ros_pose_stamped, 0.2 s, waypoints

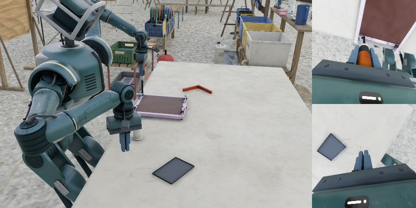R 330 -299 153, 1 0 -100, -86 -52 -1, 3. L 234 468 170, 0 0 -100, 1 -100 0, 30. Base. Camera 582 -1207 738, -14 90 -41, 99 16 1
right_pose: {position: {x: 0.3300, y: -0.2990, z: 0.1532}, orientation: {x: -0.870, y: 0.492, z: -0.001, w: 0.003}}
right_gripper: {position: 0.0034}
left_pose: {position: {x: 0.2341, y: 0.4681, z: 0.1705}, orientation: {x: -1.000, y: -0.003, z: 0.001, w: 0.001}}
left_gripper: {position: 0.0301}
base: {forward: 0.0000, left: 0.0000, turn_left: 0.000}

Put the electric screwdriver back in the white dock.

right_pose: {position: {x: 0.3300, y: -0.2982, z: 0.1527}, orientation: {x: -0.870, y: 0.492, z: -0.001, w: 0.002}}
right_gripper: {position: 0.0067}
left_pose: {position: {x: 0.2341, y: 0.4680, z: 0.1650}, orientation: {x: -1.000, y: -0.007, z: 0.002, w: 0.002}}
left_gripper: {position: 0.0000}
base: {forward: -0.0001, left: -0.0005, turn_left: 0.000}
